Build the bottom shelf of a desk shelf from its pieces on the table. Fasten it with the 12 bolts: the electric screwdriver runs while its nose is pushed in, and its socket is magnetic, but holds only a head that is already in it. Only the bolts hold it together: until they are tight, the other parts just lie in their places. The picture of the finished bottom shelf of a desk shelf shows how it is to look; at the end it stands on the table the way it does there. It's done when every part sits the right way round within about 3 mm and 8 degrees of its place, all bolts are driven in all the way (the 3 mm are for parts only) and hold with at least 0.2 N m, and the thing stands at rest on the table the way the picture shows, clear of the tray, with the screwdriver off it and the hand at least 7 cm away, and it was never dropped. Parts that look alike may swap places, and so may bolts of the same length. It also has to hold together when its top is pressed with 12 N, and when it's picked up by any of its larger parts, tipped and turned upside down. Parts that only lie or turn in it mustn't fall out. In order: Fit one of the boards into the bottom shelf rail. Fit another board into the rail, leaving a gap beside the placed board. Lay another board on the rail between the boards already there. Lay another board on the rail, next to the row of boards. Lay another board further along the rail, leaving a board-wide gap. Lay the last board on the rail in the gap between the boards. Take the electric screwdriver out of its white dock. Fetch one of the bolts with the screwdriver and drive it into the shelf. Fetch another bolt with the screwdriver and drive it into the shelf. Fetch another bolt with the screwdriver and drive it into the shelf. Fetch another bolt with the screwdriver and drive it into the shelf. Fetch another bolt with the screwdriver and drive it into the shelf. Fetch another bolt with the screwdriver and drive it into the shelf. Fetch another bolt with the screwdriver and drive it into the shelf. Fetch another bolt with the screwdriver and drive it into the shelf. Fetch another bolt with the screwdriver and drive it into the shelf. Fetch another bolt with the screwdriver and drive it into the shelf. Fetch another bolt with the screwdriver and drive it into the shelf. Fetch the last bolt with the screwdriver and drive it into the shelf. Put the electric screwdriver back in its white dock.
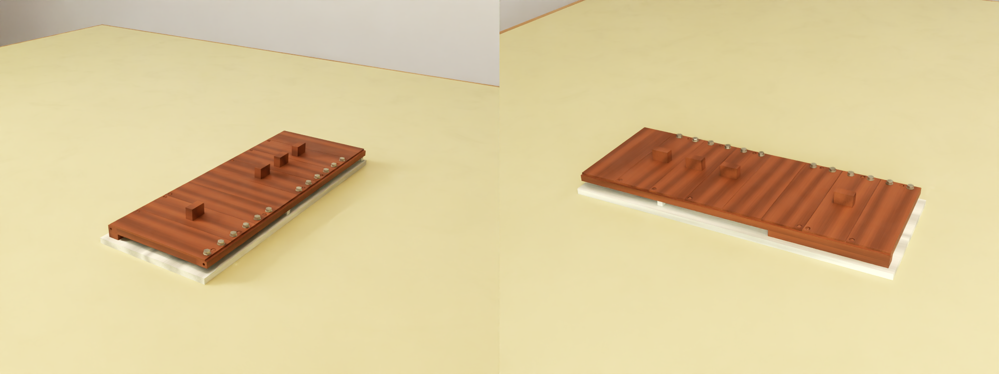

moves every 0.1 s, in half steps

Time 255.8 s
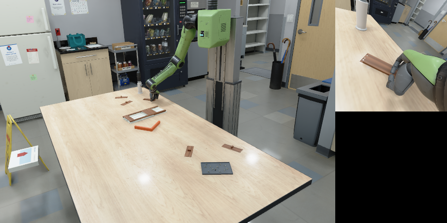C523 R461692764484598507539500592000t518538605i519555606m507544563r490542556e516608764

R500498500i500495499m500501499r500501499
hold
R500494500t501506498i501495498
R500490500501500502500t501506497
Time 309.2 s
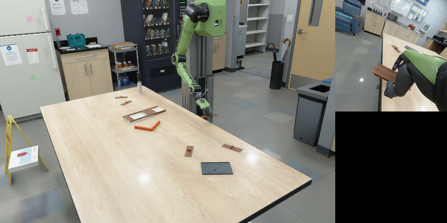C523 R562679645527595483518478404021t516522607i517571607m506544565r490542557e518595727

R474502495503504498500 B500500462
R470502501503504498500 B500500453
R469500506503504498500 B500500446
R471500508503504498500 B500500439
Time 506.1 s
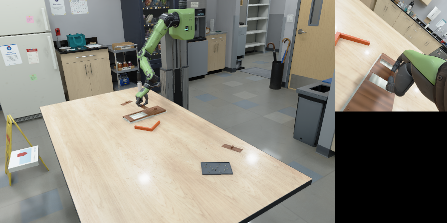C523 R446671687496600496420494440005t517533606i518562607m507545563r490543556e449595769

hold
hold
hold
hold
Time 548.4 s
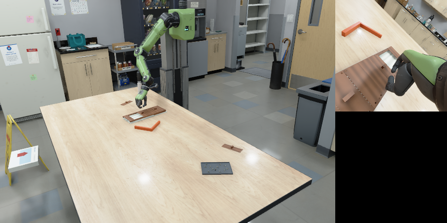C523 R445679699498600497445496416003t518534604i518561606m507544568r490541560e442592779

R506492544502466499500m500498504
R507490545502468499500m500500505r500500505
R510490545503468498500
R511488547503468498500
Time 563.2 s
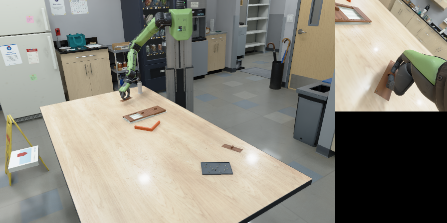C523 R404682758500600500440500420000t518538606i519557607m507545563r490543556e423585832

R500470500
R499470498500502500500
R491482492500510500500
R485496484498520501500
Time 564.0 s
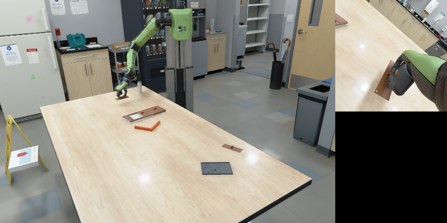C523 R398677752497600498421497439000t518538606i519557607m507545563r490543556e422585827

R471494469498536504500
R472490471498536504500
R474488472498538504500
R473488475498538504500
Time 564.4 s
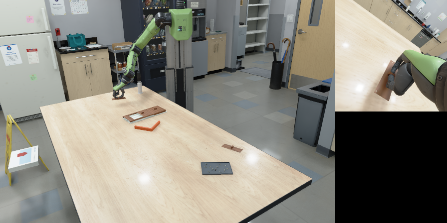C523 R391675745494600498406494466000t518538606i519557607m507545563r490543556e425590819

R476486478500536503500
R478484479500536503500
R481482479497538502500
R482480481497538502500
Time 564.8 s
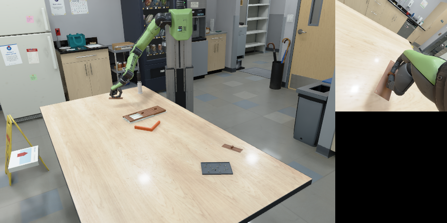C523 R387672740492600498401492492000t518538606i519557607m507545563r490543556e428594810

R484478482500538503500
R484478482500536503500
R486476483498536501500
R489474486498538501500
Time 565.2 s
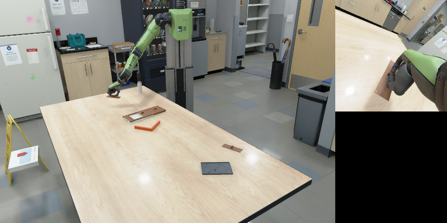C523 R384668737490600500402491519000t518538606i519557607m507545563r490543556e430595801

R490472487498538501500
R491474489500534503500
R493476491501528502500
R497482492500520500500
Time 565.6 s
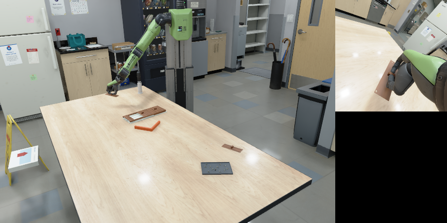C523 R383663734490599502410490541000t518538606i519557607m507545563r490543556e432594791

R499490498500510500500
hold
hold
hold
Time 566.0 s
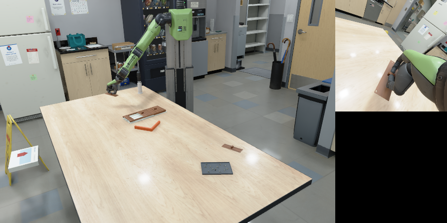C523 R382662734490599502411490544000t518538606i519557607m507545563r490543556e432593790

hold
hold
hold
R504498495 B500500507
R513496485498496497500 B500500521
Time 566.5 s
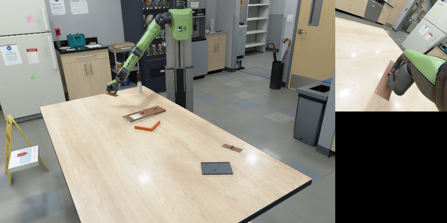C523 R383662733490599502410490543000t518538606i519557607m507545563r490543556e432593789

R530494467496490495500 B500500539
R544490453497486492500 B500500553
R549490452497486490500 B500500563
R545492460497488492500 B500500570
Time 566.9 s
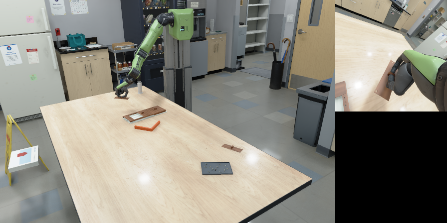C523 R412660703496600498402497519000t518538606i519557607m507545563r490543556e442594774

R533494474498492494500 B500500572
R522496486499494496500 B500500571
R508498497 B500500564
R489502506500502503500 B500500553
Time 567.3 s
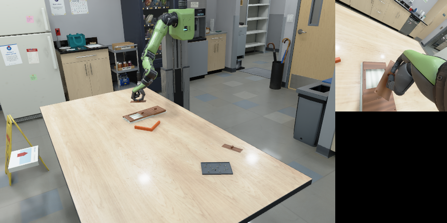C523 R441660683499600497400499497000t518538606i519557607m507545563r490543556e458595757

R469504516499508506500 B500500539
R452508522501512507500 B500500524
R441508528500514510500 B501500508
R440508527500514510500 B505500500
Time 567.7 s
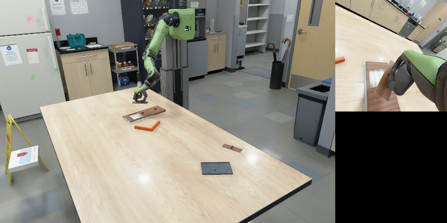C523 R442661681493600497400493498000t518538606i519557607m507545563r490543556e461594753

R452508522501512507500 B512500498
R473506511501506504500 B521500499
R491502502500502503500 B528500500
B535500500
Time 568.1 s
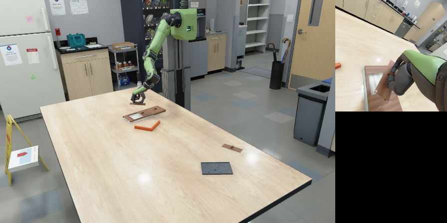C523 R441662675490599497401490502000t518538606i519557607m507545563r490543556e462593748

Rt501506498 B542500500
B548500499
B553500499
B559500500
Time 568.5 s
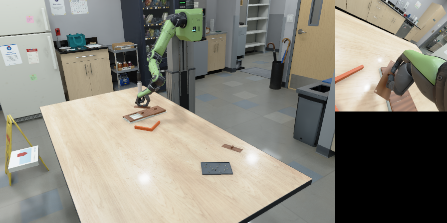C523 R451662658490599497401490503000t519538606i519556607m507545563r490543556e472593731

Rt500506497 B563500500
B567500500
Ri501492495 B570500499
B573500500
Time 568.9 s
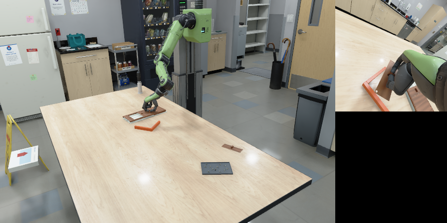C523 R466662633490599497401490503000t518538606i519556607m507545563r490543556e486593707

B573500500
B575500500
B575500499
R498500501 B574500499
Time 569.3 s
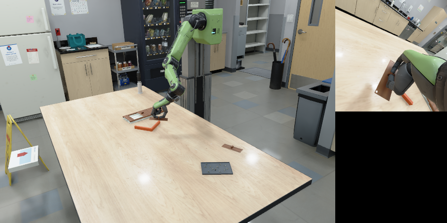C523 R481662606490599497401490503000t518538606i519556606m507545563r490543556e501593680

Ri502493496 B571500500
R500500503 B569500500
B566500500
Rt501506497 B562500499
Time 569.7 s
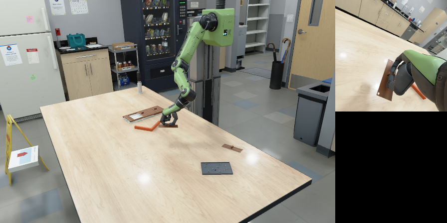C523 R496662581490599497401490503000t518538606i520556607m507545563r490543556e516593655

Ri500493496 B557500499
B551500500
B546500500
B540500500
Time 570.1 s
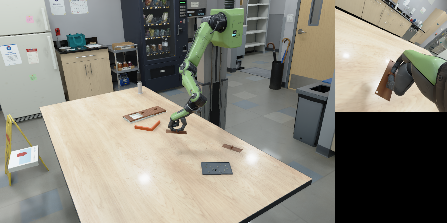C523 R506662563490599498401490503000t518538606i519556607m507545563r490543556e527593636

B533500500
B526500500
Rt501507497 B518500500
B510500500
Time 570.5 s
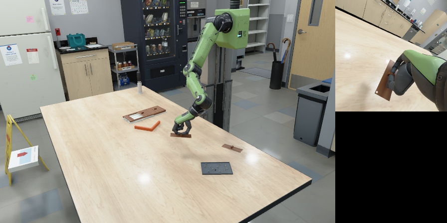C523 R511662554490599498401490503000t518538606i519556607m507545563r490543556e533593626

B503500498
R494498505500502500500 B500500492
R482502509500504503500 B500500482
R468506515501508504500 B500500470
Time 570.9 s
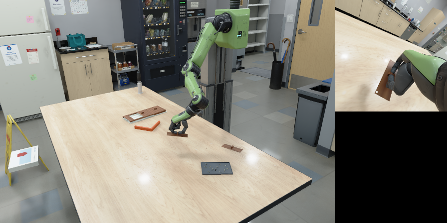C523 R504662559488599498401489508000t518538606i519556607m507545563r490543556e531593627

R460510521502510506500 B500500459
R457508526501510507500 B500500450
R459508529501508507500 B500500442
R464508528502508506500 B500500434
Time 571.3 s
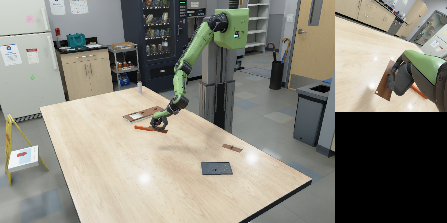C523 R475665581484599503406484529000t518538606i519556607m507545563r490543556e519592639

R468508527502508506500 B500500427
R473506524501508504500 B500500423
R479504522501506504500 B500500420
R485502517501504502500 B500500419
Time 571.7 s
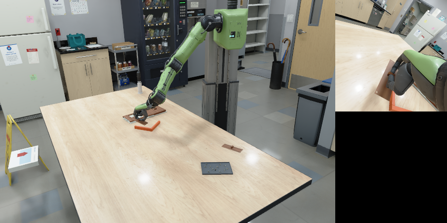C523 R446666619483598509418481554000t518538606i519556607m507545563r490543556e506592659

R491502512501502502500 B500500418
R496500505 B500500419
R501500502 B500500422
R505498494 B500500427
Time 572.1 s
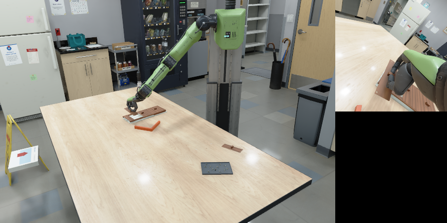C523 R431666658485598513433480572000t518538606i519556607m507545563r490543556e498592682

R511496484499498498500 B500500433
R510494477499496498500 B500500439
R511492471497494500500 B500500447
R511490466496492498500i501494497 B500500457
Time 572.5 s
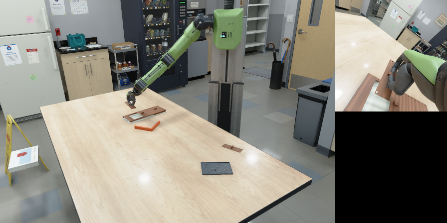C523 R427665682488598513444482581000t518538606i519556607m507545563r490543556e497592701

R514490459496492495500 B500500468
R512490453495490496500 B500500478
R511490449495490496500 B500500489
R512492450495490496500
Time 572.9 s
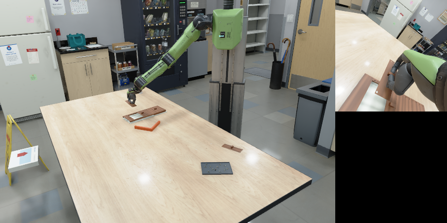C523 R428663682490599509442487580000t518538606i519556607m507545563r490543556e497593707

R511492456495492496500
R507494469496494498500
R503496485
R501500494499498498500
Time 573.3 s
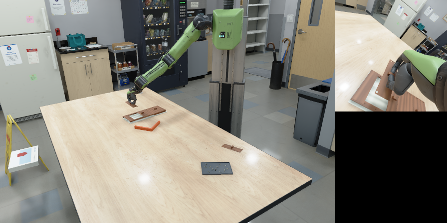C523 R429662676491599506439490578000t518538606i519556607m507545563r490543556e498593705

Rt501507496
R500500500500500500500
hold
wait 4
R500502500
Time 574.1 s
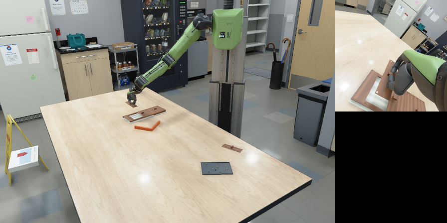C523 R429662676492599506439490578000t518538606i519556607m507545563r490543556e498593705

R500514500e500514500
R502532499e500532500
R502546499e500548500
R499552498e500554500
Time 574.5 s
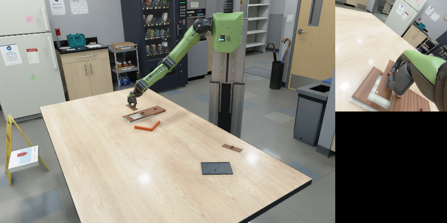C523 R430669676492599506438490578000t518538606i519556607m507545563r490543556e498599705

R499550498e500554500
R502542499e498548501
R502526499
R500510500
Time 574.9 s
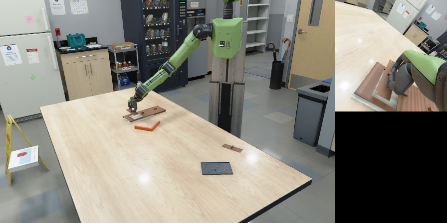C523 R429677676492599506439490578000t518538606i519556607m507545563r490543556e498608705

hold
hold
hold
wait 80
R502502499
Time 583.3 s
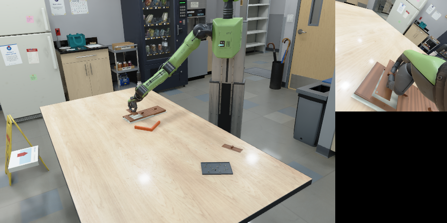C523 R429677676492599506438490578000t518538606i519556607m507545563r490543556e498608704

R506516498497504500500t501506497i501495498
R512528496494506499500t501505497
R509532495i501496498
R503526498496502498500
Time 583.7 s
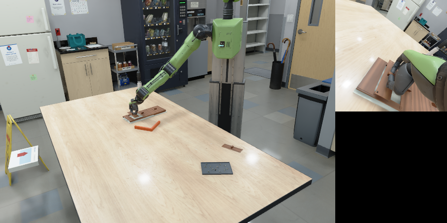C523 R431682675492600503441493580000t518538606i519556607m507545563r490543556e499609703

R500520497t501504498
R499512498496500498500
Rt500504498
hold
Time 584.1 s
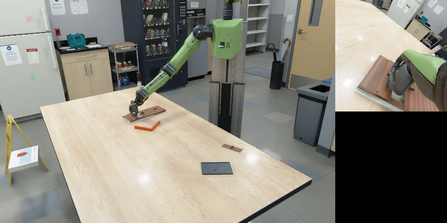C523 R431685675493600502441494580000t518538606i519556607m507545563r490543556e500611702

hold
hold
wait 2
Rt501504498
hold
